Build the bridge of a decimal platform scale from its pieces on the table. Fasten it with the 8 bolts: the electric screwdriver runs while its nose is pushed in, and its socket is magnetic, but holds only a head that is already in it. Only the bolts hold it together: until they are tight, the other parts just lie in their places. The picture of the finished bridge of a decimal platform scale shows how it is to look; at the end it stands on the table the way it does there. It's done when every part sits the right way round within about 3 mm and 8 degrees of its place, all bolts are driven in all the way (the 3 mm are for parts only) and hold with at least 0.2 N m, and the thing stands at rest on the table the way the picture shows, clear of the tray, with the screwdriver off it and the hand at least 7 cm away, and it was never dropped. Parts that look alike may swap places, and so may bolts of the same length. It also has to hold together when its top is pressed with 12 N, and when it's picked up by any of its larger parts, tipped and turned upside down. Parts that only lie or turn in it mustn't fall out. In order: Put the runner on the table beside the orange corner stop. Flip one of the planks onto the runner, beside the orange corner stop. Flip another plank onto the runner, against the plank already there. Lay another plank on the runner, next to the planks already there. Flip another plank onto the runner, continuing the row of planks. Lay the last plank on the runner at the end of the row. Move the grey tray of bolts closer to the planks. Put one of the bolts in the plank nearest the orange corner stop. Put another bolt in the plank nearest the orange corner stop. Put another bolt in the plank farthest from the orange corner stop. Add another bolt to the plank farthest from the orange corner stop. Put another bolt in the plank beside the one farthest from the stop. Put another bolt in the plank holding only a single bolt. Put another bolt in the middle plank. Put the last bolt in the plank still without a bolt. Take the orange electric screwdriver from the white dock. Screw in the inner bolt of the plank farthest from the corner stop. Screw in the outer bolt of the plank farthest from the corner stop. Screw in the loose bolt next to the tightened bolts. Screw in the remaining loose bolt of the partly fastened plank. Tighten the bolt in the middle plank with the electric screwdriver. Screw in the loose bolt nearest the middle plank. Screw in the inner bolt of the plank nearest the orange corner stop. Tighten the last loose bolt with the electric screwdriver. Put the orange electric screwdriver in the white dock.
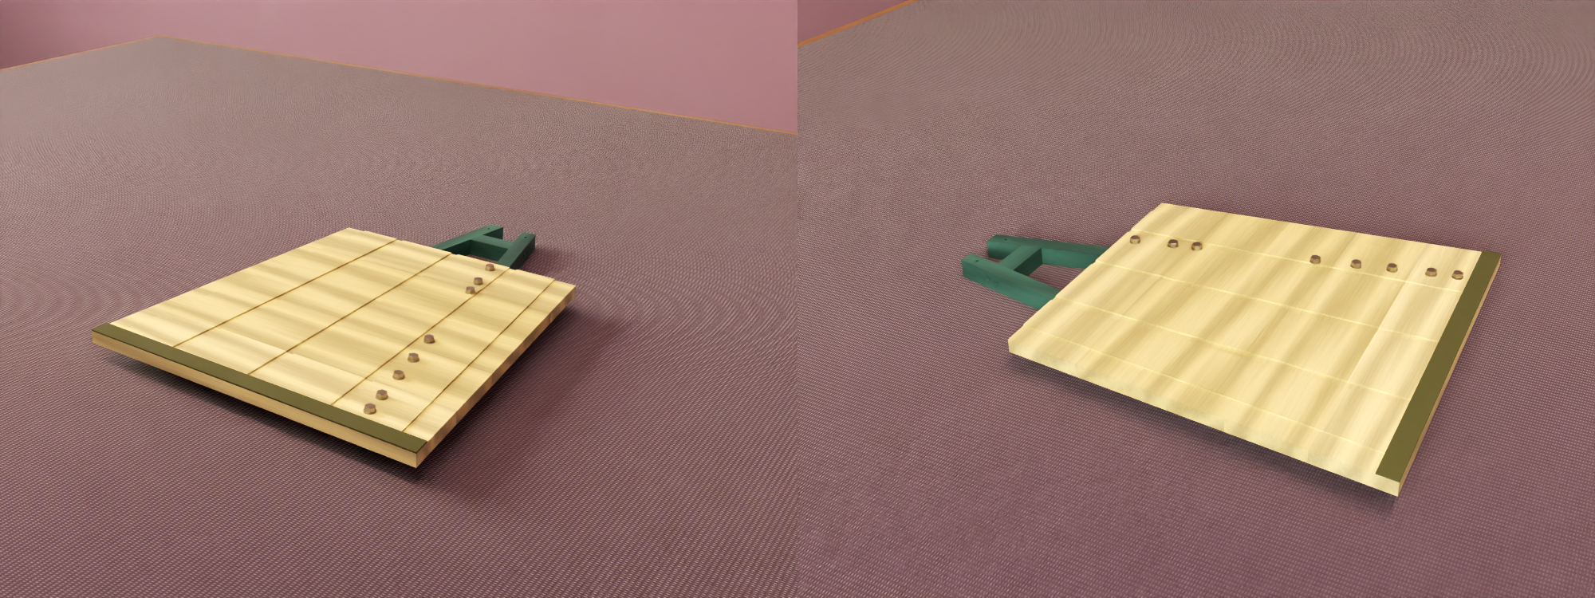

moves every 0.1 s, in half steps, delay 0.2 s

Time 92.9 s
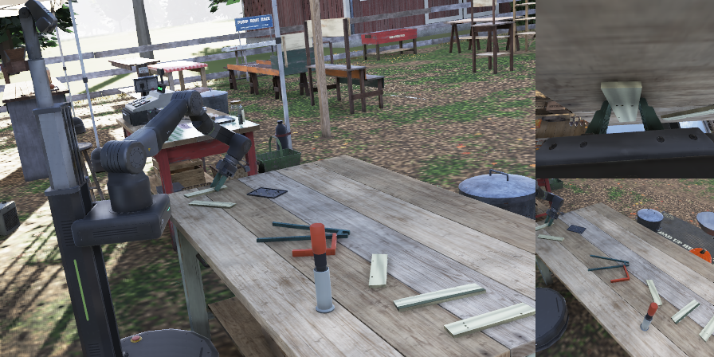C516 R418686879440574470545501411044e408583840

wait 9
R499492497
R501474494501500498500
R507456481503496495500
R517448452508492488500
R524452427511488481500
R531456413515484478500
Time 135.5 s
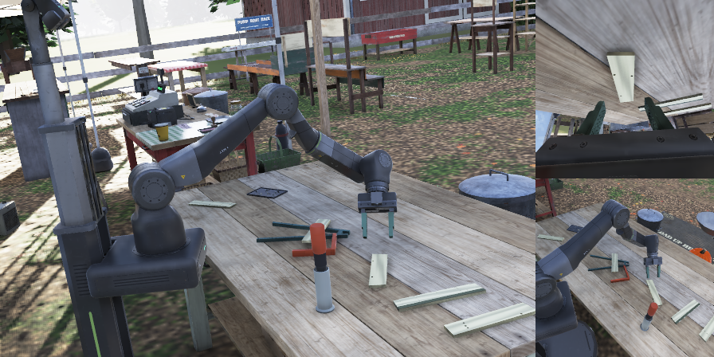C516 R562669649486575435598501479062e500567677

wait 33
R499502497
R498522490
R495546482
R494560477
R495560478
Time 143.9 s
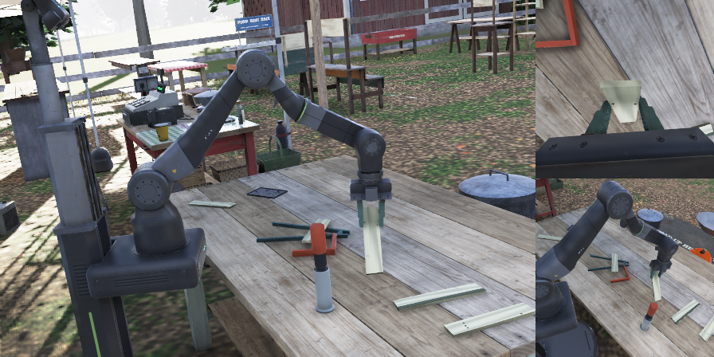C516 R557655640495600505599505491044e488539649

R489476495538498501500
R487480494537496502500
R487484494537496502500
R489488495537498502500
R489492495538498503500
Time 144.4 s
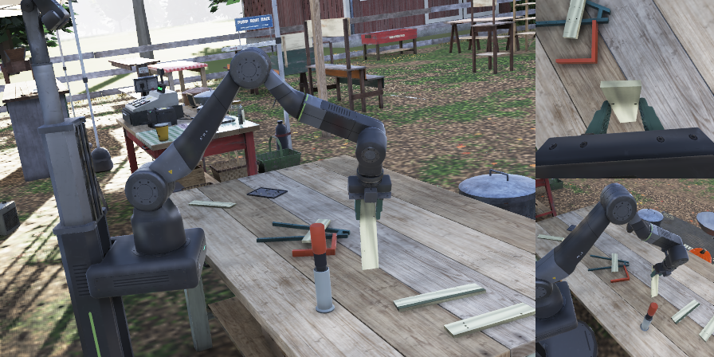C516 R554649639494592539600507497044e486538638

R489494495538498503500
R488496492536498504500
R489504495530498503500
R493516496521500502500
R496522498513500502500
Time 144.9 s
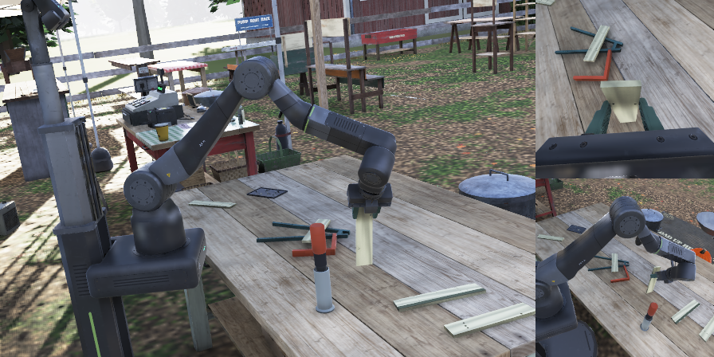C516 R552647637491573567599510502044e490544626

R496522500
R497518501
R497514501
R499508502
hold
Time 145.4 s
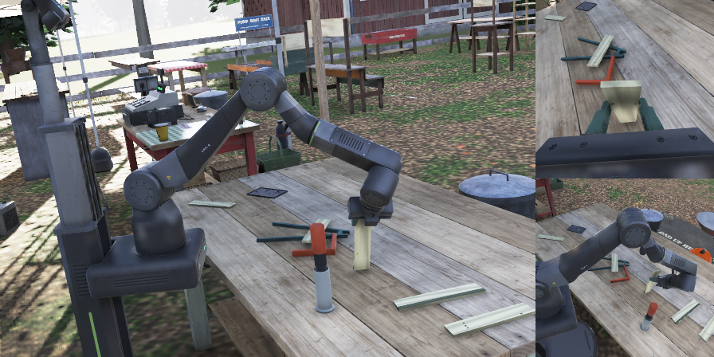C516 R551652636490566575599511504044e493550621

R497500501
hold
hold
hold
hold
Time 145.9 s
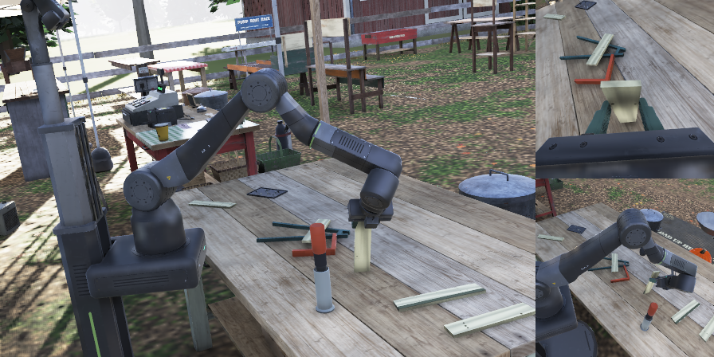C516 R551653636490566575599511504044e494551621

hold
hold
R499500502500500500534
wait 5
R497498501496500498500
R497496501487498498500
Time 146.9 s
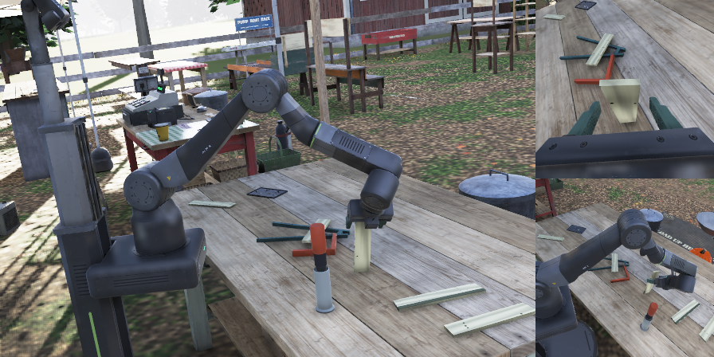C516 R551653636490565575599511504078e494551621

R498494504479498498500
R499494506470498499500
R498494504465496499500
R498494504463496498500
R499494502462496497500
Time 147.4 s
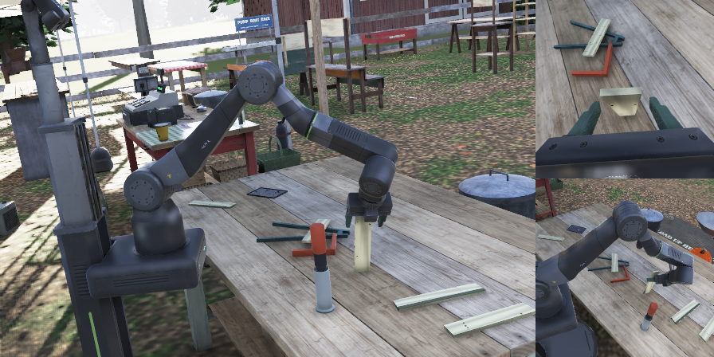C516 R551653637490578562599510503078e492546626

R498494504461496499500
R498492504461496499500
R499494502462496499500
R499494502463496498500
R499496502462496497500
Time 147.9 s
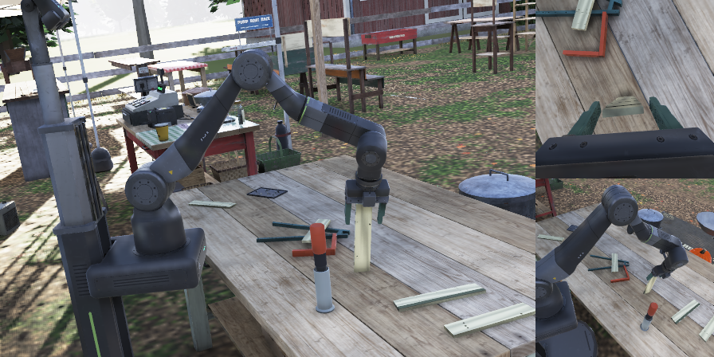C516 R551651637489595531599511503078e487539638

R499496502462496497500
R498498504462496499500
R499500502462496499500
R497500501462496497500
R497500501462496497500
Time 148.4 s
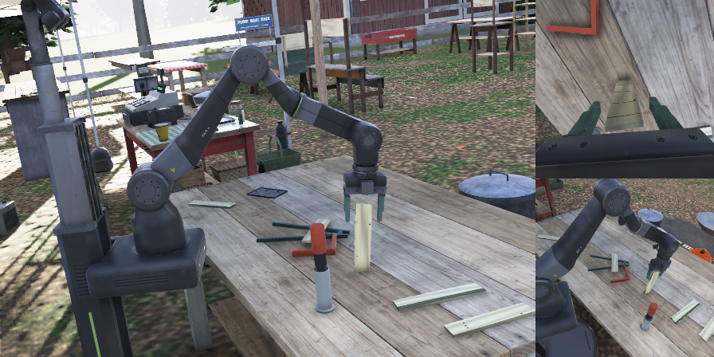C516 R551651638489599496599511503078e485536650

R496500503462496499500
R498504504462496499500
R498504504463496498500
R496504503463494498500
R496504503461496499500
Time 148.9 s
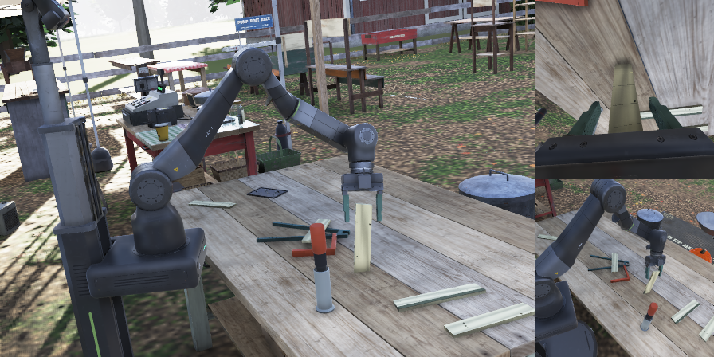C516 R551652639491592461599511503078e485538660

R496502503461496499500
R498504504463496498500
R498504504463496498500
R496504503463496498500
R496504503463496498500
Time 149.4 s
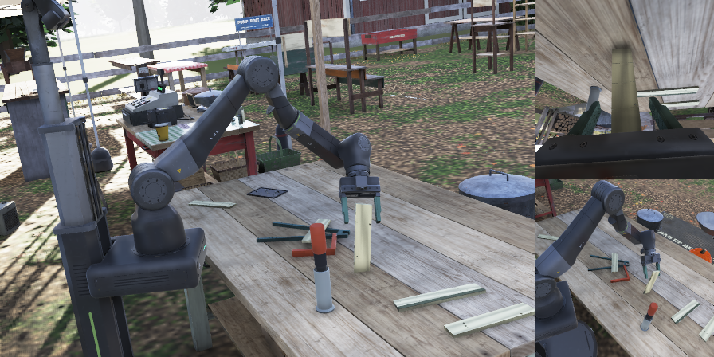C516 R551653640494573432599511503078e489545671

R497504501462496499500
R499506502462496499500
R498506504462496497500
R496506503462496497500
R496506503463496498500
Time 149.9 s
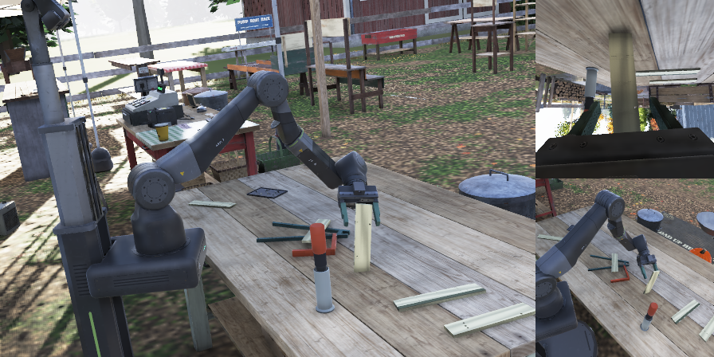C516 R551654641498545411599511503078e494557679

R497508501463496498500
R497508501462496499500
R497506501465496499500
R497504501474496498500
R497502501482498500500
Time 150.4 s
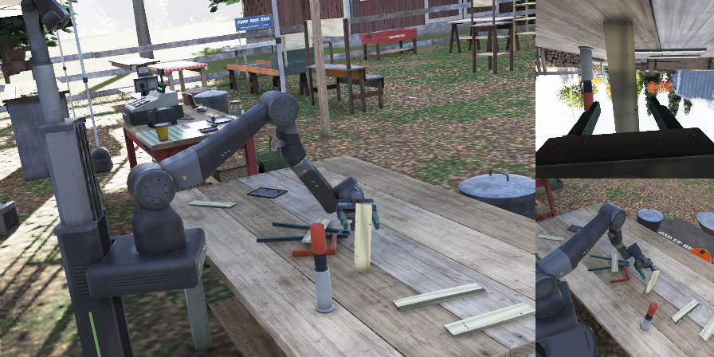C516 R550657642501511401599511503078e500573685

hold
hold
hold
hold
hold
hold
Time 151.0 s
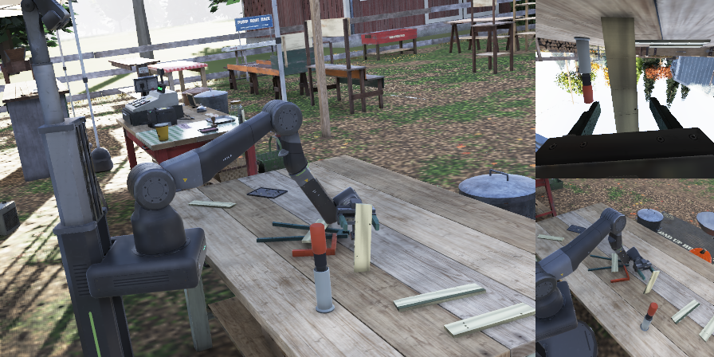C516 R550657642503501400599511503078e502581686

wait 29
R499498493
R498496481498500499500
R499496475
R500498478
R501498485
R499498493
hold
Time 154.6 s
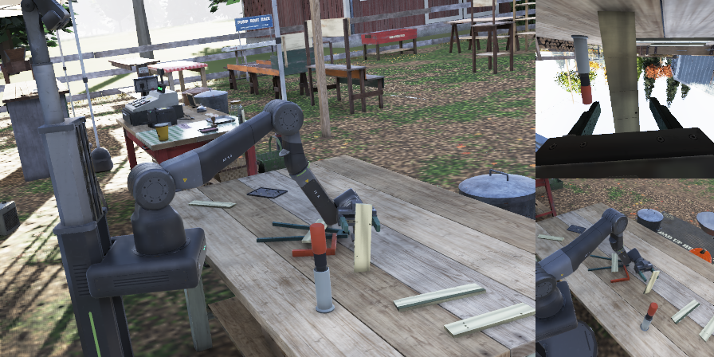C516 R550657638503500400599511503078e503580684

R498498499501500498497
hold
R498500499500500500500
hold
hold
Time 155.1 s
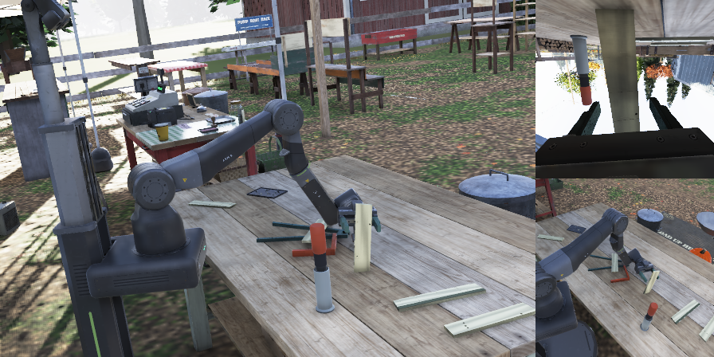C516 R551657637503500400599510503078e503580683

R498498499500500500497
hold
R498498499500500500497
hold
R498498499500500500497
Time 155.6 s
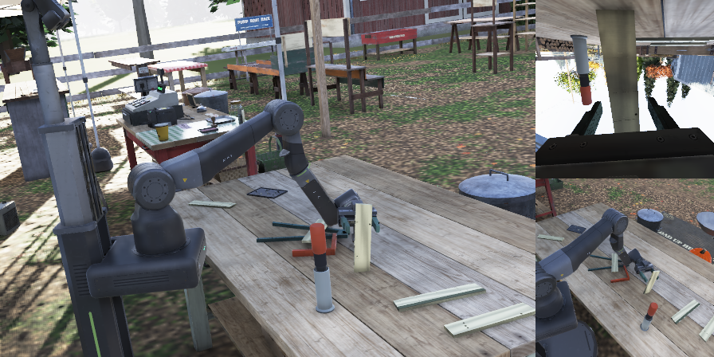C516 R551657637503500400599510503069e503580683

hold
R497498496500500500497
hold
R498500499501500498497
hold
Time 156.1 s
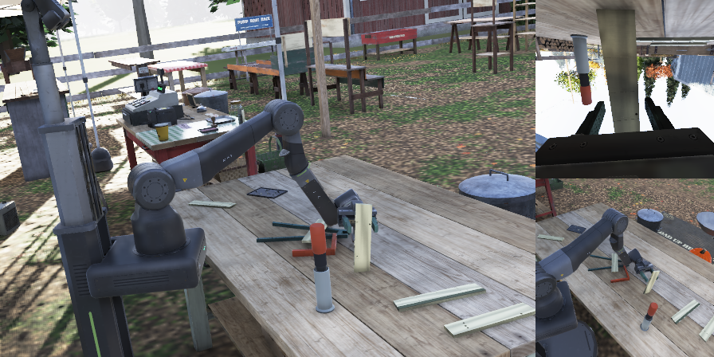C516 R550657637503500400599511503063e503580683

R498498499500500500497
hold
R499498497500500500497
hold
R498500499500500500497
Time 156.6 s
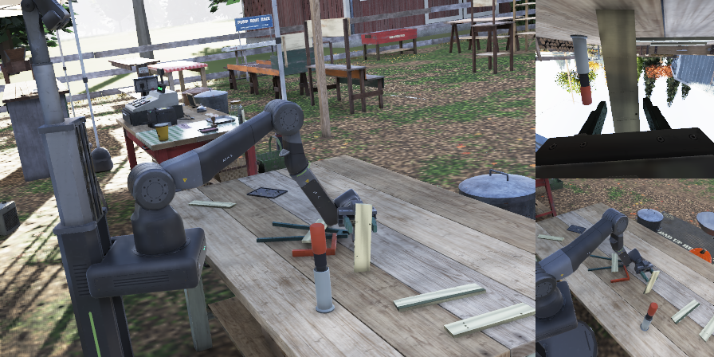C516 R551657637503500400599510503054e503580683

hold
R498498499500500500497
hold
R498498499500500500497
hold
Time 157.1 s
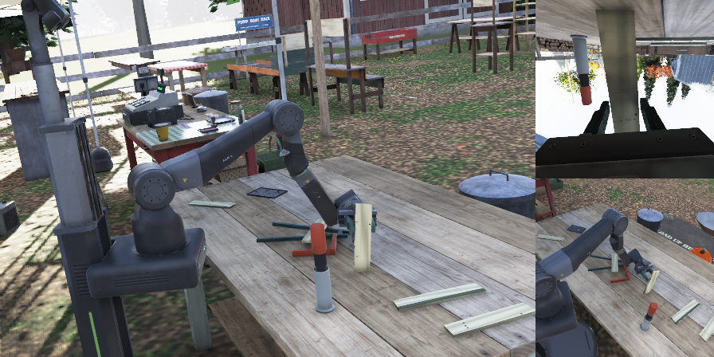C516 R551657637503500400599510503048e503580683

R496498498500500500497
hold
R499498497500500500497
hold
hold
hold
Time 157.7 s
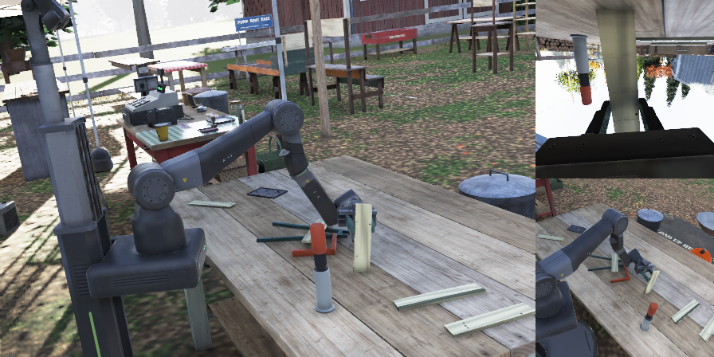C516 R551657637503499400599511503044e503580683

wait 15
R497488501501500498500
R494466504503500499500
R488454512509504500500
R477462529519508498500
R468478542529510496500
R465492550534510494500
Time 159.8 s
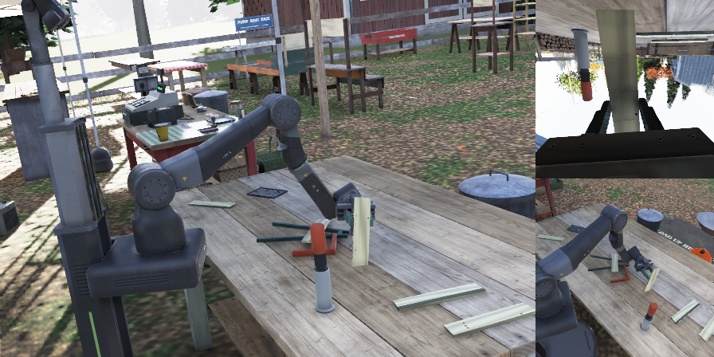C516 R549651639502502400599510502044e501574683

R464500551534510494500
R463502553534512494500
R463502553536512495500
R463504553537510493500
R463506553535510493500
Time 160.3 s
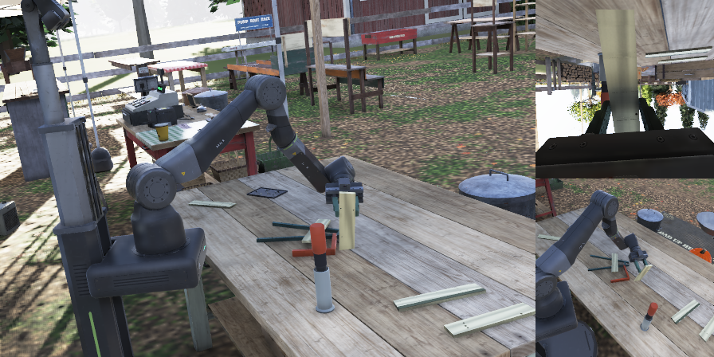C516 R541649652493531405600506495044e491560690

R465508554535510493500
R466512557537510493500
R466516557537510493500
R466520557535510493500
R466520557535510493500
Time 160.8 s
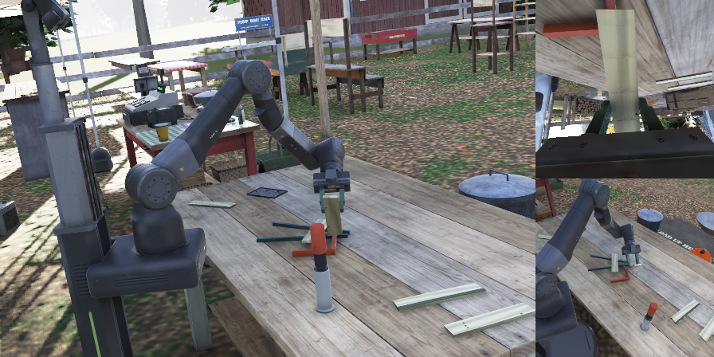C516 R532652668489561422599502487044e481548692

R465522558535510493500
R465526558535508493500
R467528559535508493500
R465530558537510493500
R464532560537510492500
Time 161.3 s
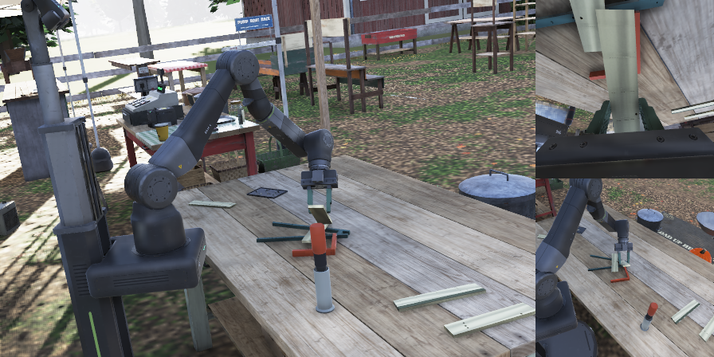C516 R523658684488583446598500479044e473540693

R465534558536508491500
R467534559534508490500
R468534560534508490500
R470534557534508490500
R472534549531508491500
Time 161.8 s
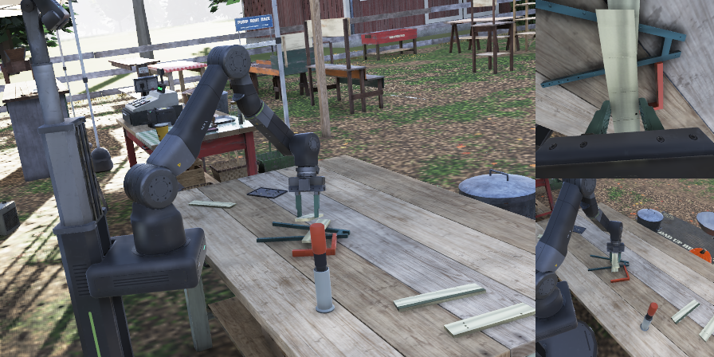C516 R514667701493597476596500471044e467536694

R478536536523506494500
R488540521513502495500
R494534508507500499500
hold
R499502497
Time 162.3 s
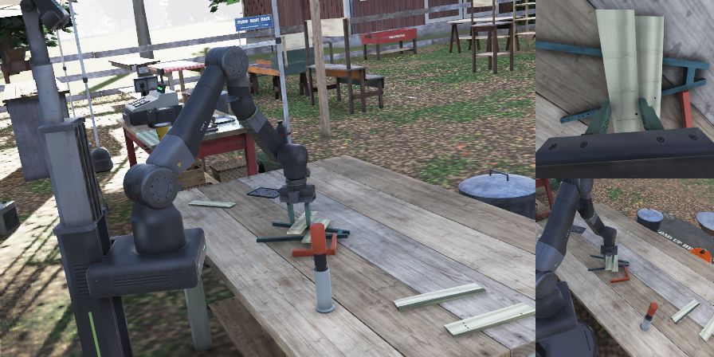C516 R508678713500600499594500466044e466538698

hold
hold
hold
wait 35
R498498499499500497500
R499504497497500492500
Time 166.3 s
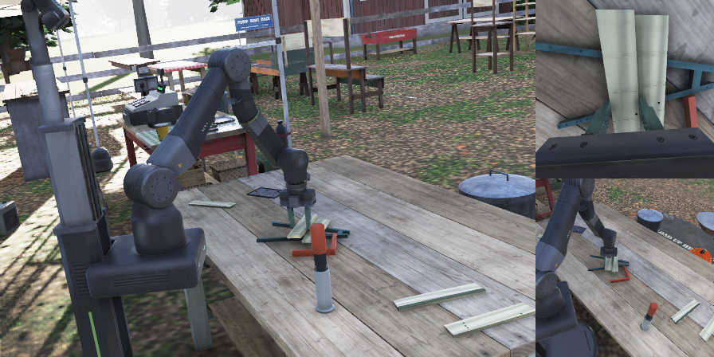C516 R508680713500600500594501466044e468539699

R498510499495500487500
R498512499495502487500
R498508499496502489500
R499504497499500493500
R501502498
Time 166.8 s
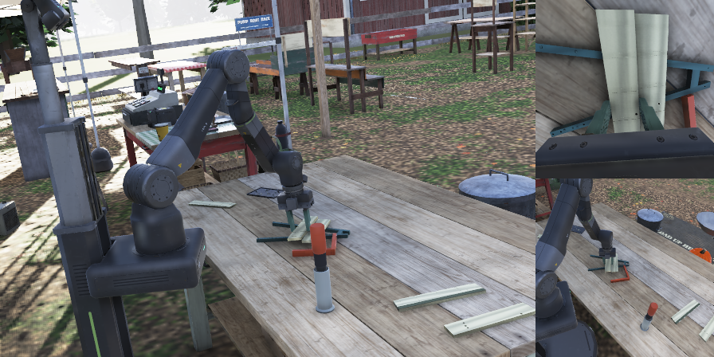C516 R508682713508600497593491465044e466540701

R502502496
R501504498
hold
hold
hold
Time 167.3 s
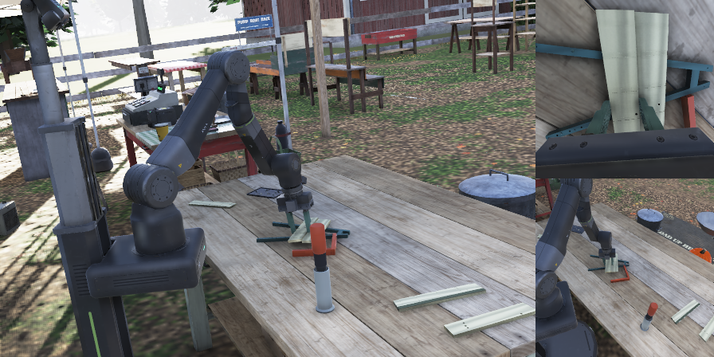C516 R508684713510599497593490465044e466541702

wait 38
R499498497500500500509
hold
hold
hold
hold
hold
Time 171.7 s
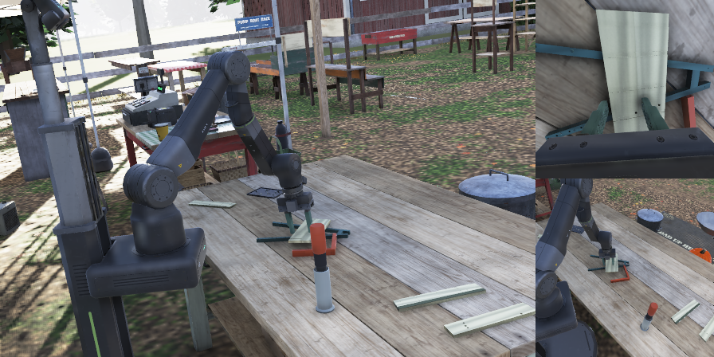C516 R509684713510599496593490465053e467541702

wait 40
R495486502500502500500
R492464507500504500500
R477456524502510501500
R456466550504520500500
R440480569503530499509
R434488577504534502500
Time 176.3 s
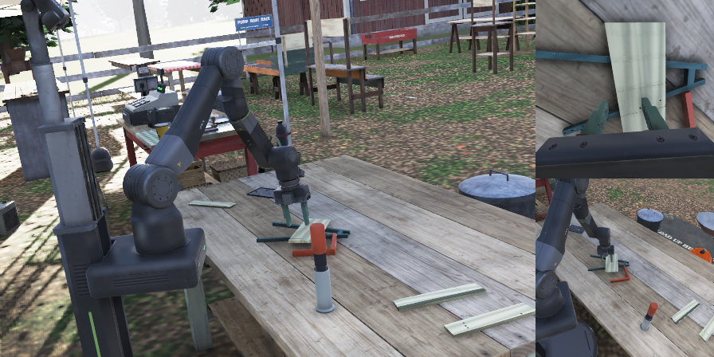C516 R505677717509600497591490460053e462537701

R433492578504534502500
R433494578504534502500
R431494578504534502500
R433494578505534503500
R431494578505534503500
